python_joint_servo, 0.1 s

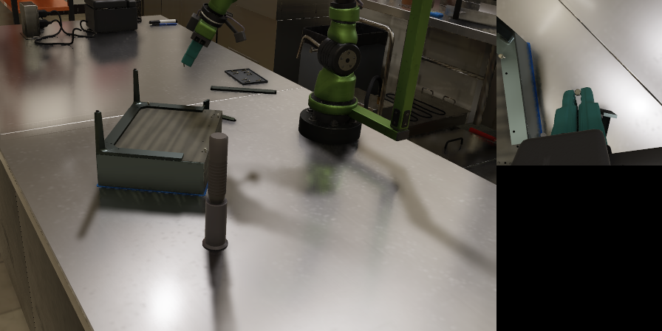R joints 9 -1 -21 126 -27 34 9, 324 -221 180, 32 -35 -88, -57 -82 12, 6. Camera 977 1098 604, -49 -75 -44, -85 52 5
arm.servo_j([0.152, -0.018, -0.364, 2.196, -0.465, 0.595, 0.149])
arm.gripper.move(0.006)

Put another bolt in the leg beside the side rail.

arm.servo_j([0.083, 0.086, -0.309, 2.139, -0.615, 0.552, 0.526])
arm.gripper.move(0.000)
